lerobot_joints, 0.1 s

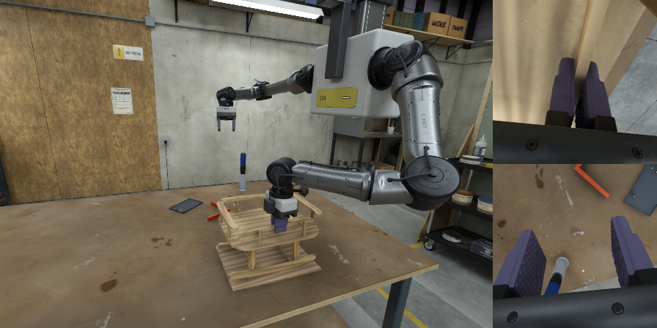R joints 31 82 -41 119 97 -66 135, 400 -375 400, 11 41 -91, 96 -26 0, 60. L joints 26 34 -54 103 41 -91 53, 417 186 164, -1 0 -100, -4 100 0, 6. Torso joints 541. Base. Camera 758 720 519, -38 -89 -25, -92 39 3
{"right_j1.pos": 31.0, "right_j2.pos": 82.5, "right_j3.pos": -40.8, "right_j4.pos": 119.2, "right_j5.pos": 97.1, "right_j6.pos": -66.4, "right_j7.pos": 135.0, "right_grip.pos": 64, "left_j1.pos": 25.5, "left_j2.pos": 34.4, "left_j3.pos": -53.5, "left_j4.pos": 103.1, "left_j5.pos": 40.7, "left_j6.pos": -91.0, "left_j7.pos": 52.9, "left_grip.pos": 7, "t1.pos": 540.6, "forward.pos": 0.0, "left.pos": 0.0, "turn_left.pos": 0.0}

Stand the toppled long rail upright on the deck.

{"right_j1.pos": 31.0, "right_j2.pos": 82.4, "right_j3.pos": -40.8, "right_j4.pos": 119.3, "right_j5.pos": 97.1, "right_j6.pos": -66.4, "right_j7.pos": 135.0, "right_grip.pos": 64, "left_j1.pos": 24.7, "left_j2.pos": 30.4, "left_j3.pos": -52.6, "left_j4.pos": 102.6, "left_j5.pos": 37.9, "left_j6.pos": -93.4, "left_j7.pos": 61.6, "left_grip.pos": 0, "t1.pos": 540.6, "forward.pos": 0.0, "left.pos": -0.1, "turn_left.pos": 0.0}
